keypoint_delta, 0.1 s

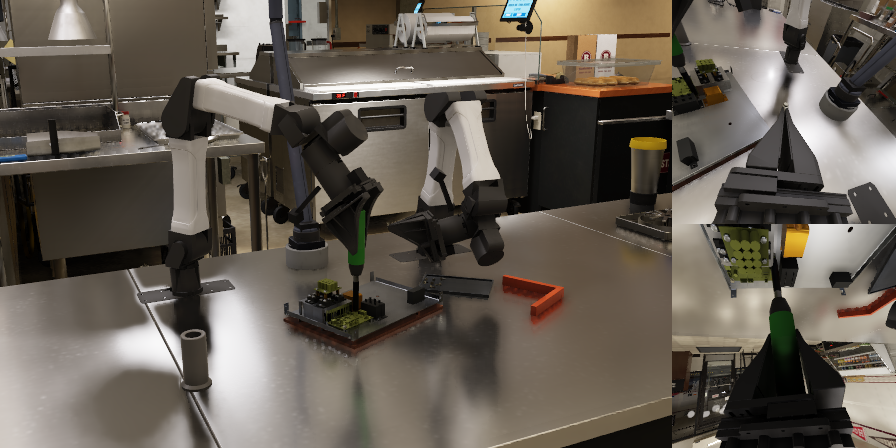R 30 394 1281, 54 79 -29, 47 0 88, 30. L 113 416 1485, -96 25 -11, -11 0 99, 1. Camera 1307, 0 26 96, 100 2 0

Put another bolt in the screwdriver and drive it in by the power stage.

R500501500505501509496501491 L500500500501500496500500504
